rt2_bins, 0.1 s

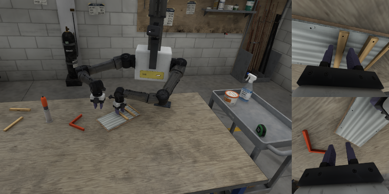R 466 -369 138, 0 1 -100, 0 100 1, 31. L 373 -230 39, 0 1 -100, -73 68 0, 39. Base. Camera 1576 2 969, -84 -2 -54, -7 100 6

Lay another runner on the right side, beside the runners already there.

0 128 128 128 128 128 128 172 127 126 133 128 128 128 149 128 128 128
